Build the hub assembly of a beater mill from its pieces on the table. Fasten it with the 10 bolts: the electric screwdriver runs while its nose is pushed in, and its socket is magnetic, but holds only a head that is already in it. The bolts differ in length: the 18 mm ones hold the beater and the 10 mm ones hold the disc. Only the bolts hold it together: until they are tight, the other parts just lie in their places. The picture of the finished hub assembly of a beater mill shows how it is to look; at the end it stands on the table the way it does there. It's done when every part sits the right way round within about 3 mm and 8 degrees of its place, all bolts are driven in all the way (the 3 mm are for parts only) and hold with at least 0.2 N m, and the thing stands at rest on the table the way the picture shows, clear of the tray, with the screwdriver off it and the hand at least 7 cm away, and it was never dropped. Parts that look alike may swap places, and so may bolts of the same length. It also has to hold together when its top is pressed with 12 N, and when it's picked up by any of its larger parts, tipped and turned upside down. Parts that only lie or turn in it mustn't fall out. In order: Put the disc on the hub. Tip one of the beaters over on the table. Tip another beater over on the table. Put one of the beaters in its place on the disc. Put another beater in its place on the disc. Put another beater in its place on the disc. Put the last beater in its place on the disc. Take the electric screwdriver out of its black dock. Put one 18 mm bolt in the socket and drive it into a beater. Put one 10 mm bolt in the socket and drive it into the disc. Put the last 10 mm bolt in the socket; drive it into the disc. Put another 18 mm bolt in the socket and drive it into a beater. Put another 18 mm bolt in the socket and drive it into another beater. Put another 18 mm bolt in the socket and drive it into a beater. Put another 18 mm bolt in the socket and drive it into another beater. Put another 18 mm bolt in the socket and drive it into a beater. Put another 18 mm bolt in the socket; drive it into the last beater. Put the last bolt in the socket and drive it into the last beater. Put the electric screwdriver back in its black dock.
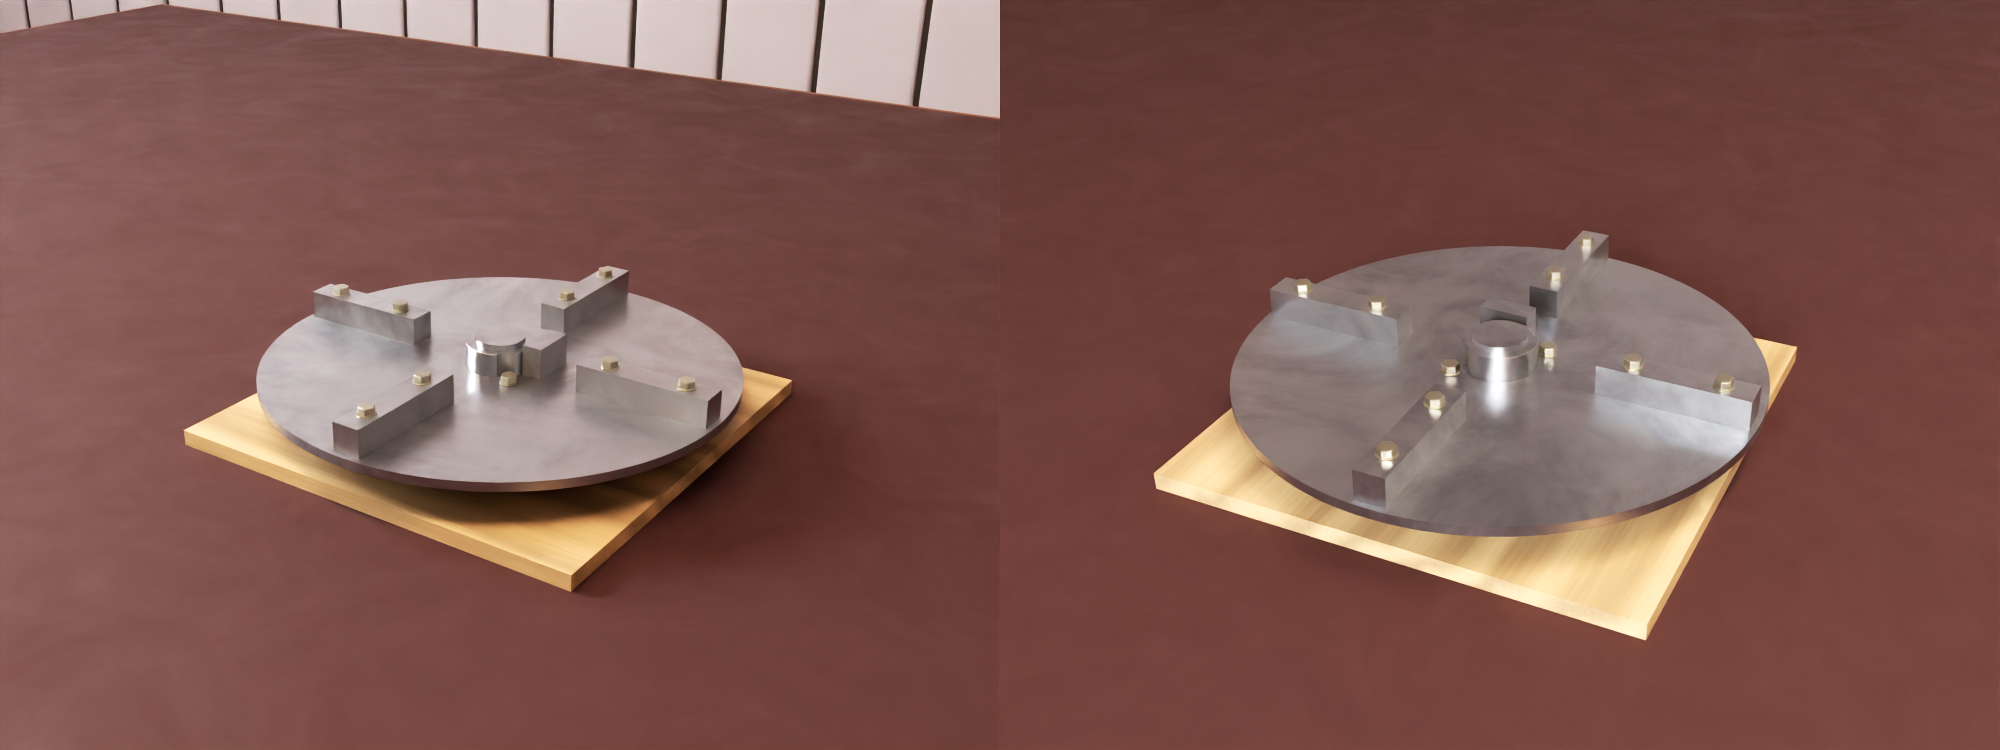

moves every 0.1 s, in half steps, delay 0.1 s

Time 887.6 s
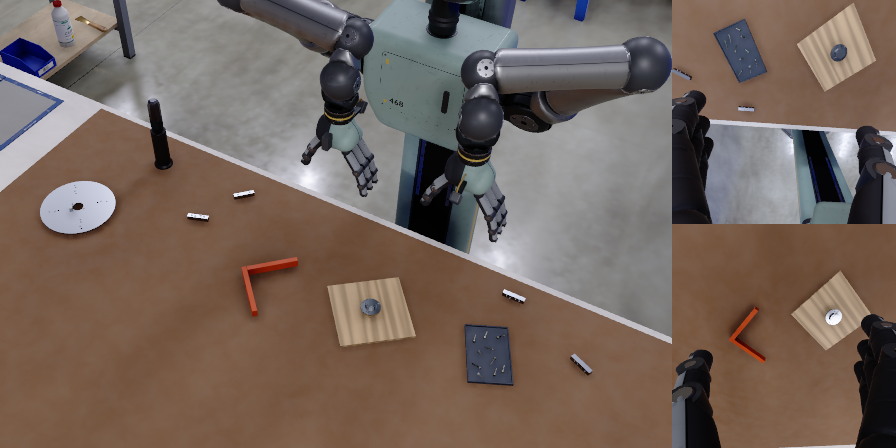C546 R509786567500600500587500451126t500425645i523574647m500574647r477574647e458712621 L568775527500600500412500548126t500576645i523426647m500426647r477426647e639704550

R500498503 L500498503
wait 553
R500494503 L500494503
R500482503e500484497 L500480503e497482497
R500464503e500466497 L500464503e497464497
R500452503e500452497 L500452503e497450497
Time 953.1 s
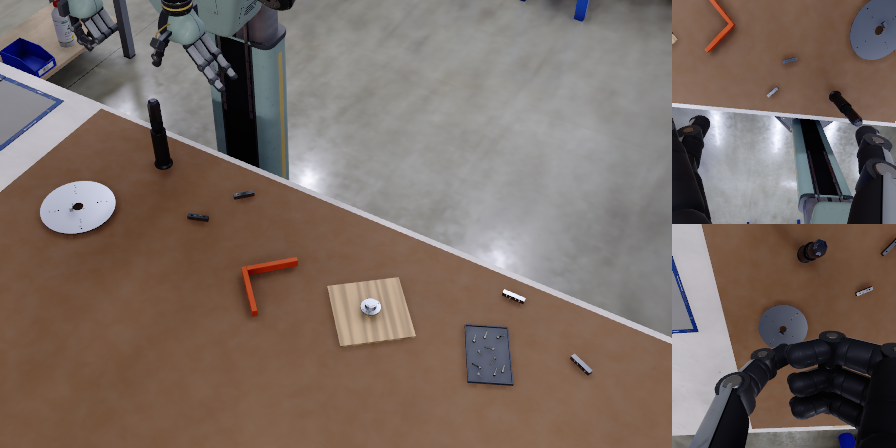C546 R370762642500600500588500453000t500500645i523511608m500511608r477511608e319688695 L430751604500600500411500546126t500576645i523400632m500426647r477400632e501680628

hold
hold
hold
hold
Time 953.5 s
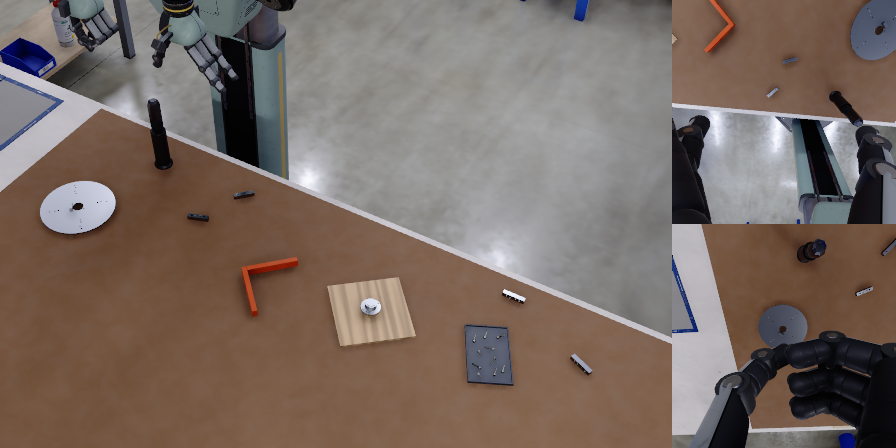C546 R371762642500600500588500453000t500500645i523511608m500511608r477511608e319688695 L431751603500600500411500546126t500576645i523400632m500426647r477400632e501680628

hold
hold
hold
hold
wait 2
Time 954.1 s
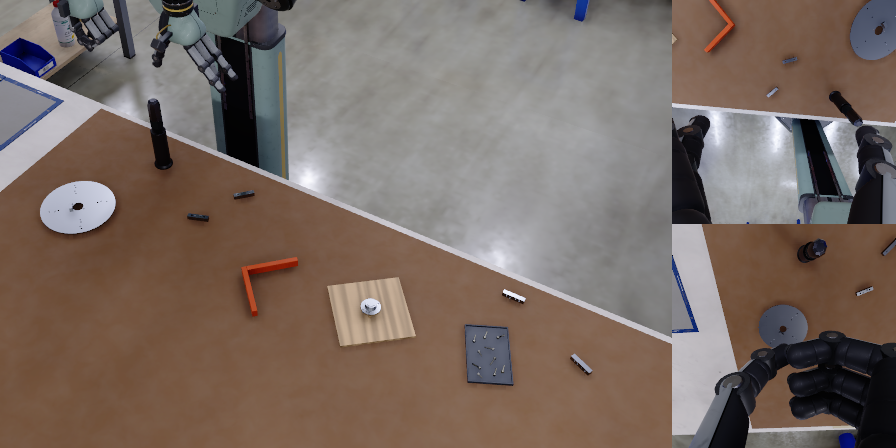C546 R370762642500600500588500453000t500500645i523511608m500511608r477511608e319688695 L430751603500600500411500546126t500576645i523400632m500426647r477400632e501680628

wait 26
R499502501500498500500 L497500503500496500500t500497500i500497497m500503500r500497497
R496508502499494501500e499498504 L492506503500490500500t500497501m500504502e490492504
R487520499496488502500e497496511 L485518505500478500500t500489504i500499499m500518505r500499499e486492503
R477536495493480502500e492496517 L476530508500460500500t500479505i500502501m500534505r500502501
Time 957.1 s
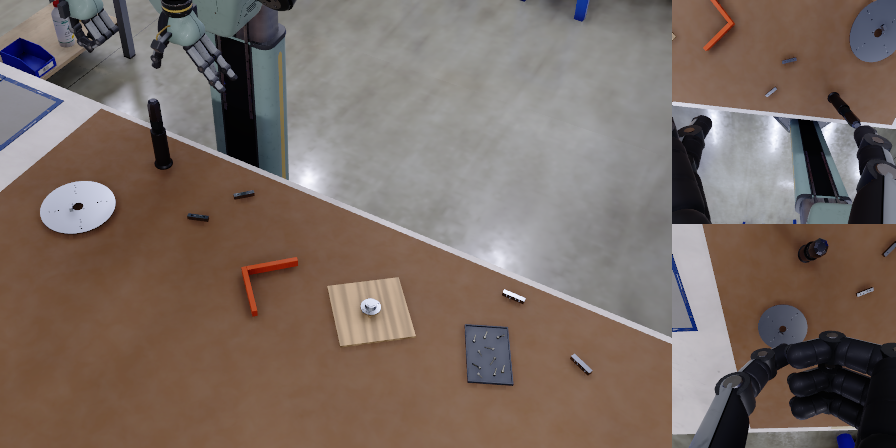C546 R370764641499600500589500455000t500500645i523511608m500511608r477511608e319688695 L430752603500600500410500543126t500573645i523401632m500428647r477401632e500680629

R469554492490474502500 L468544508501444499500t500473505i500505504m500542503r500505504e473504485
R459564491489468500500 L459552508501432499500t500479503i500506504m500531500r500506504
R453574491489462500500e458538509 L455558510503426500500t500513495i500492493m500474494r500492493e462518467
R453580491487462502500 L454560508501424501500m500464495
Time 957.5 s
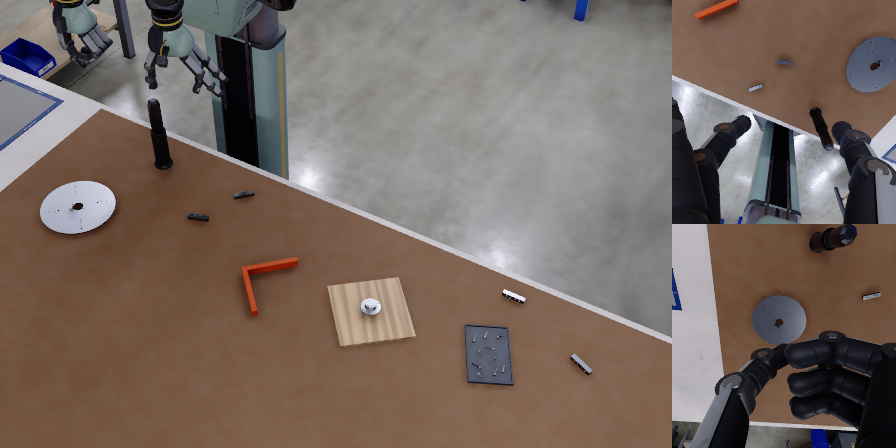C546 R362776639499600493597499476000t500500645i523511608m500511608r477511608e312692699 L422763604501600502400501499064t500550651i523409639m500468652r477409639e493682623

R456580491486462500500 L456558508501424501500
R457580490486462500500 L461556509501424501500i500494494r500494494
R457576490487462499500e459552516 L459556508501424501500i500497498r500497498
R456574488489462497500 L456556508501424501500i500497498r500497498
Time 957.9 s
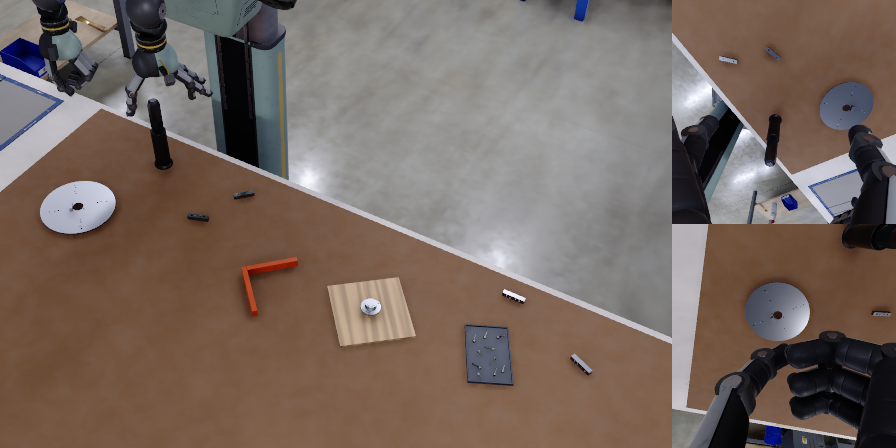C546 R354792636502599484600498502000t500500645i523511608m500511608r477511608e304701700 L413774605500600503413501451120t500570645i523401632m500432647r477401632e487687617

R454576487487462496500 L454556508500424503500i500496496r500496496e454532470
R454578487487462496500 L452556510500424503500
R456578485487462496500 L451558511500424503500
R457576487487462496500 L456560508501424501500i500496496r500496496
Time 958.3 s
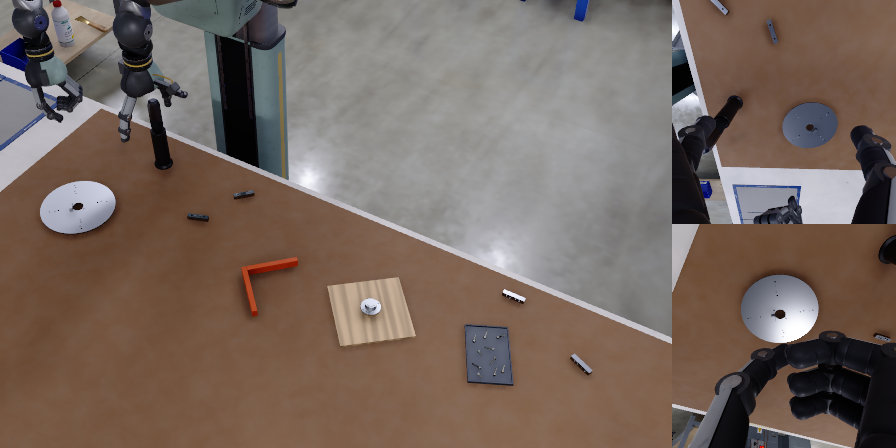C546 R343811632511597477594497533000t500500645i523511608m500511608r477511608e294716706 L402788607497600503459501409123t500571645i523400632m500431647r477400632e475696609

R456576485487462493500e478554517 L459560508500422503500i500496496r500496496e453542477
R457576484488462492500 L459558511500424503500
R459578485490462493500e485564505 L459558514500422503500
R463572490490466493500 L462558511500424503500
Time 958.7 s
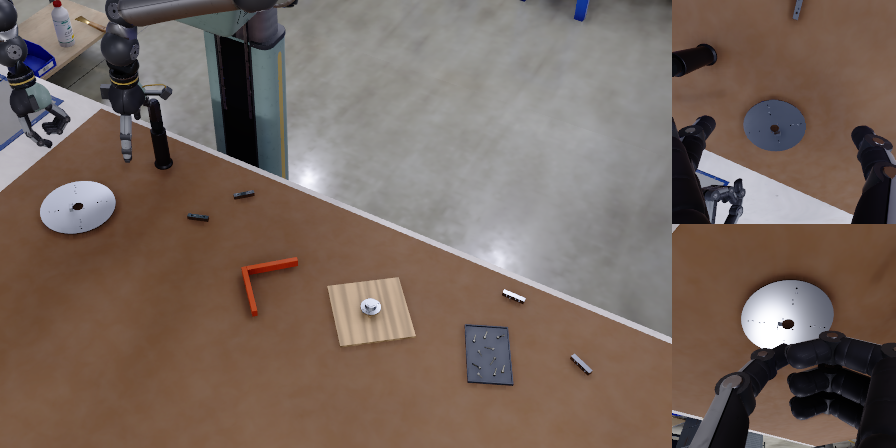C546 R335826629522594475583496556000t500500645i523511608m500511608r477511608e290725708 L393800608495600501509501400123t500572645i523401632m500431647r477401632e467703605

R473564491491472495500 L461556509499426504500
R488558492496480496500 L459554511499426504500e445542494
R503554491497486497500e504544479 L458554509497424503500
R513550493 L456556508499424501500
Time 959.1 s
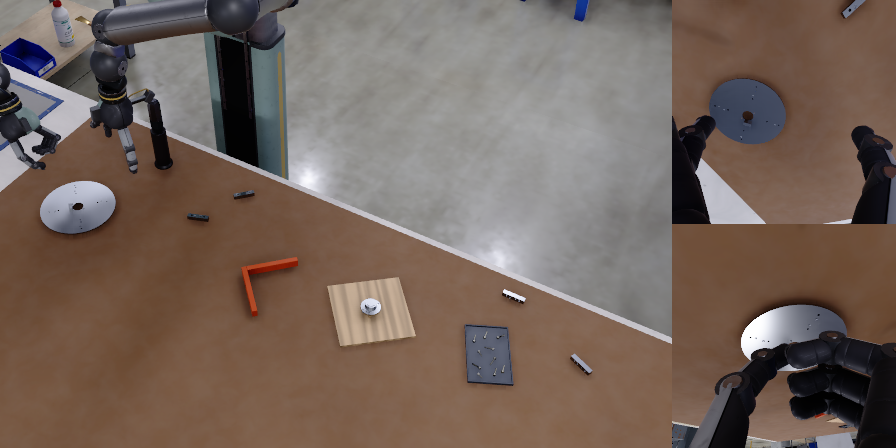C546 R329841626532592476569495572000t500500645i523511608m500511608r477511608e289735707 L384813610494600497561502421123t500572645i523401632m500431647r477401632e457713602

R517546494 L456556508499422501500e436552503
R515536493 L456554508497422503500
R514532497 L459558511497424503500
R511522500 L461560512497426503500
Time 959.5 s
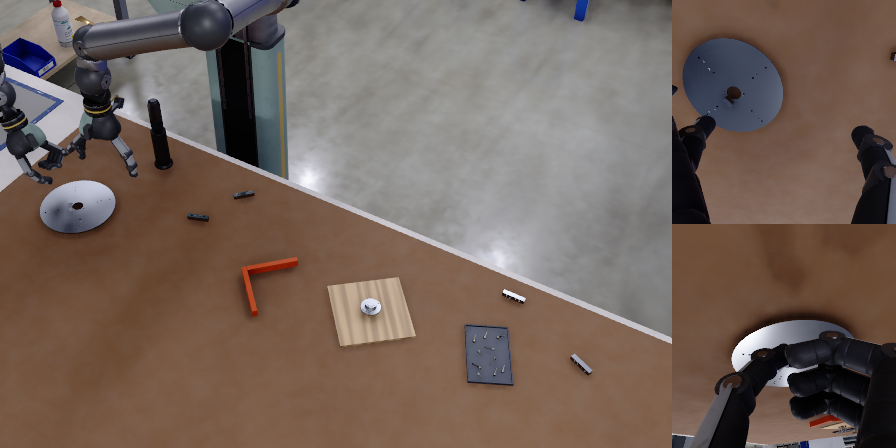C546 R331851624533591476567495574000t500500645i523511608m500511608r477511608e291742702 L374825611496600493594501467123t500572645i523401632m500431647r477401632e443724603

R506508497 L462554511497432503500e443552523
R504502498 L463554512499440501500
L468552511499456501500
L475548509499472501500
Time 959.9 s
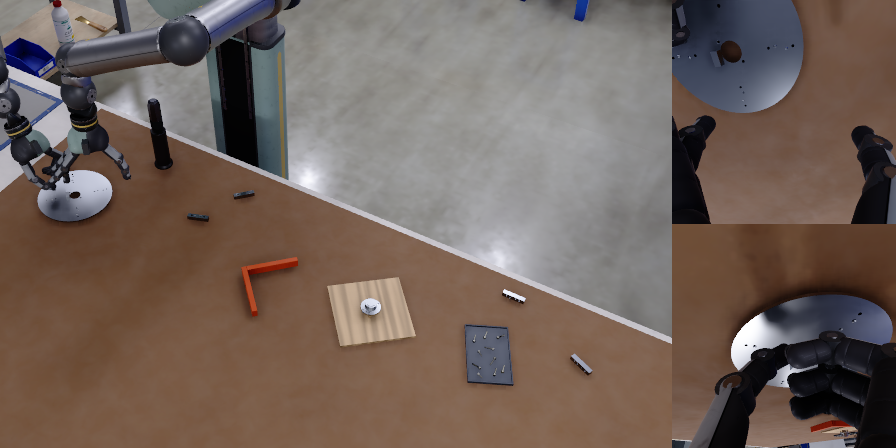C546 R332855624533591476567495574000t500500645i523511608m500511608r477511608e291744701 L365838613500600490598502518123t500572645i523401632m500431647r477401632e430736607

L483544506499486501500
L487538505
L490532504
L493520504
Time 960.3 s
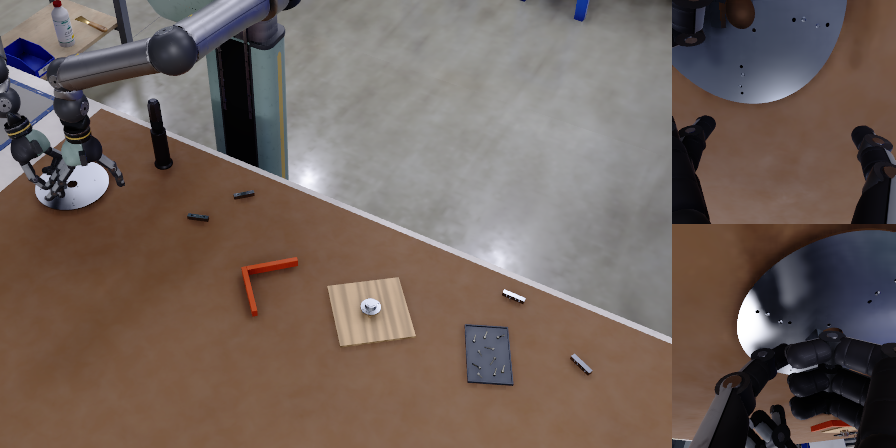C546 R332855624533591476567496574000t500500645i523511608m500511608r477511608e291744701 L360848615501599490595502531123t500572645i523401632m500431647r477401632e424744611

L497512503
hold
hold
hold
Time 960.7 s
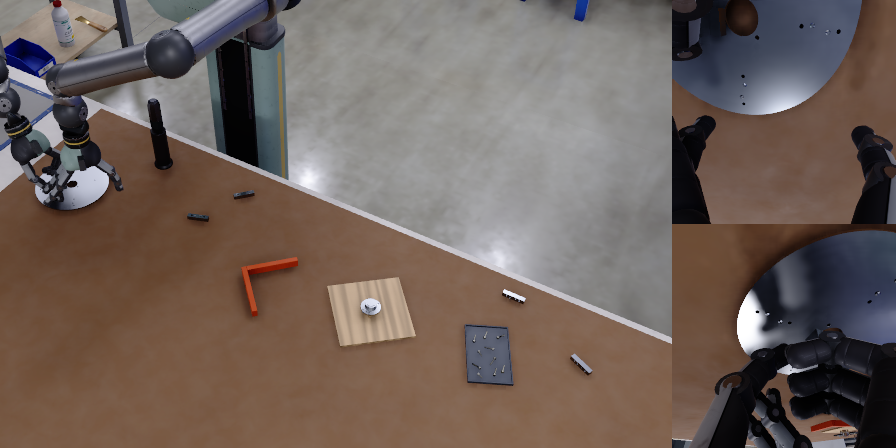C546 R332855624533591476567495574000t500500645i523511608m500511608r477511608e291744701 L358851615501599490595503531123t500572645i523401632m500431647r477401632e423746612

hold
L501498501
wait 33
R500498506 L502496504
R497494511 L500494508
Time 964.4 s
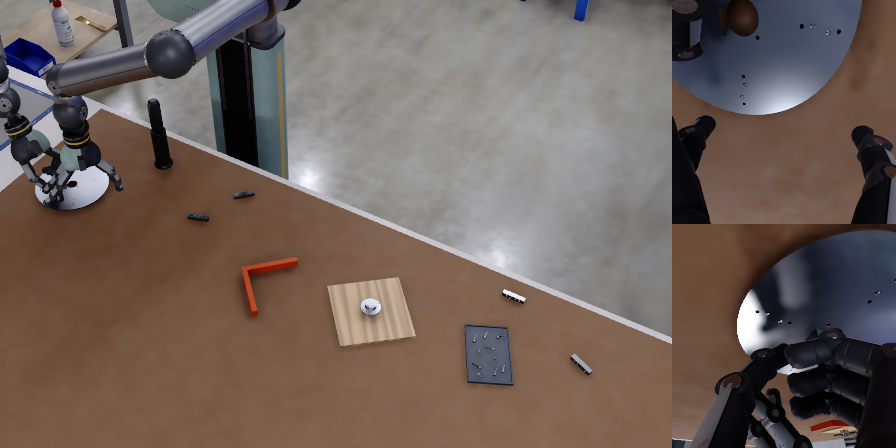C546 R332855624533591476567495574000t500500645i523511608m500511608r477511608e291744701 L358851615501599490595503531123t500572645i523401632m500431647r477401632e423746612

R495488520500502500500 L496488518500502500500
R492480531 L494482527
R491480541500502500500 L490480537500502500500
R488484547500504500500 L487484543500502500500e476490519
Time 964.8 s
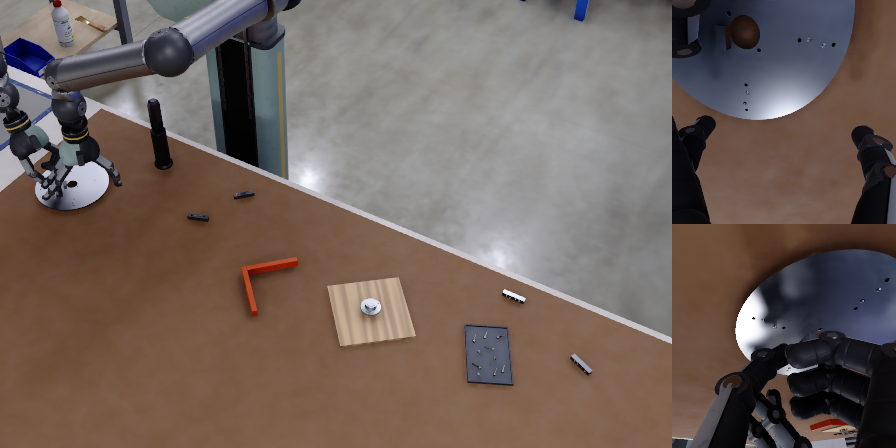C546 R331853628533591476567495574000t500500645i523511608m500511608r477511608e289743705 L357849618501599490595502530123t500572645i523401632m500431647r477401632e421745613

R487494548e487506548 L485494544500504500500
R487504546500502500500 L487506543e475506523
R488510544500502500500e490522546 L488514541500502500500
R491510538500502500500 L487514537499502501500
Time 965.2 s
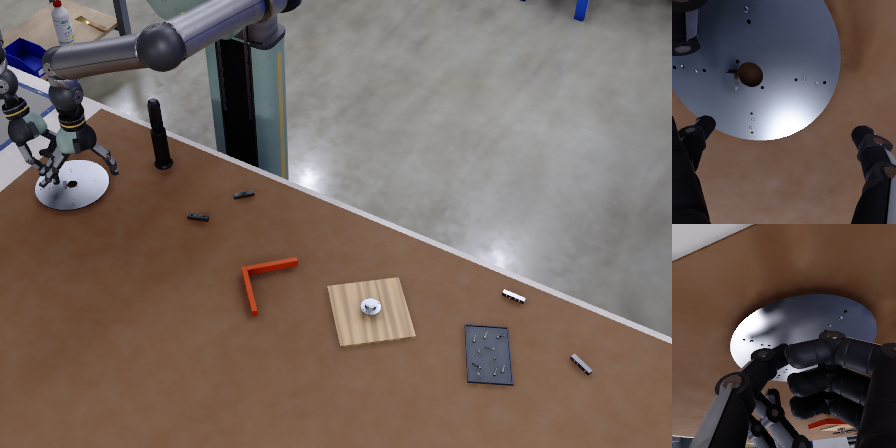C546 R327852639532591475569496572000t500500645i523511608m500511608r477511608e285744719 L353848629501599490596502528123t500572645i523401632m500431647r477401632e415745618

R494516533 L494516530500502500500
R498506517500502500500 L495508520500502500500
R502504510 L502504510
hold
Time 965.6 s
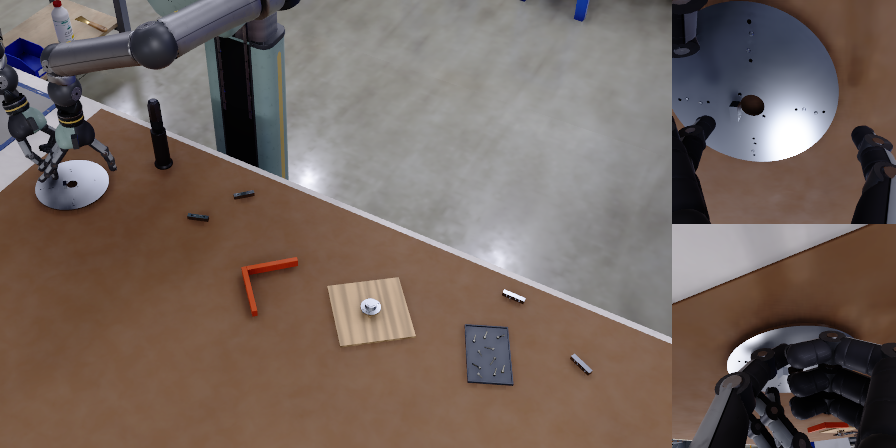C546 R325854645532591474570495571000t500500645i523511608m500511608r477511608e285746723 L351852634501599489596502527123t500572645i523401632m500431647r477401632e413747621

R501498501 L503498500
hold
hold
hold
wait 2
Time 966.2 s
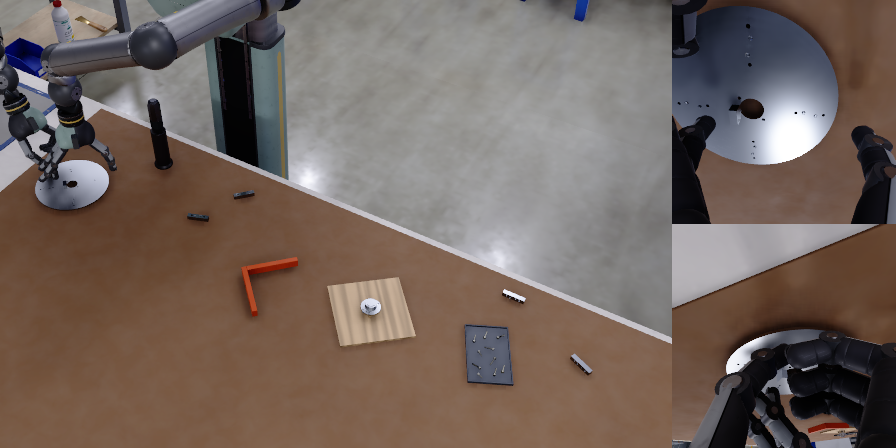C546 R325854645532591474570495571000t500500645i523511608m500511608r477511608e285746723 L351852634500599489596502527123t500572645i523401632m500431647r477401632e413747621

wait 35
R501502501
R501504501
R501508501
R500512500
R500514500
